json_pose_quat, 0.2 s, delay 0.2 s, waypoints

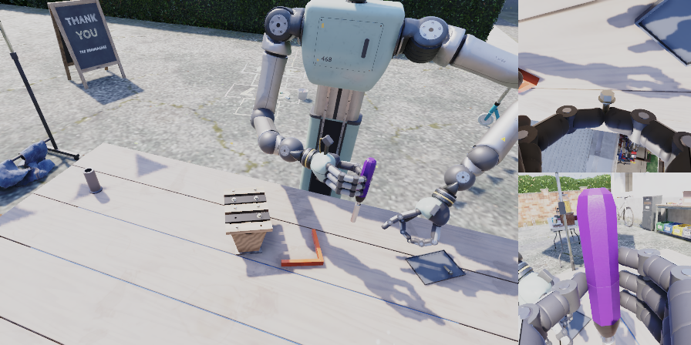R 528 134 300, 37 93 2, 93 -37 1, 21, tips 0 -21 145, 23 18 146, 0 18 146, -23 18 146. L 496 317 97, 54 -37 -76, 41 90 -15, 0, tips 0 9 130, 23 -78 145, 0 -8 130, -23 -78 145. Base. Camera 1213 66 807, -75 -24 -61, -33 94 3
{"right": {"position": [0.528, 0.134, 0.300], "rotation": [0.397, -0.578, -0.395, -0.594], "gripper": 0.021, "thumb": [0.000, -0.021, 0.145], "index": [0.023, 0.018, 0.146], "middle": [0.000, 0.018, 0.146], "ring": [-0.023, 0.018, 0.146]}, "left": {"position": [0.496, 0.317, 0.097], "rotation": [0.320, 0.173, 0.921, -0.143], "gripper": 0.000, "thumb": [0.000, 0.009, 0.130], "index": [0.023, -0.078, 0.145], "middle": [0.000, -0.008, 0.130], "ring": [-0.023, -0.078, 0.145]}, "base": [0.000, 0.000, 0.000]}

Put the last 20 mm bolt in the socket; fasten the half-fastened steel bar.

{"right": {"position": [0.528, 0.134, 0.301], "gripper": 0.006, "thumb": [0.000, 0.009, 0.130], "index": [0.023, -0.001, 0.138], "middle": [0.000, -0.001, 0.139], "ring": [-0.023, 0.002, 0.140]}, "left": {"position": [0.500, 0.286, 0.099], "rotation": [0.324, -0.053, 0.906, -0.267], "thumb": [0.000, -0.010, 0.115], "middle": [0.000, 0.019, 0.108]}}
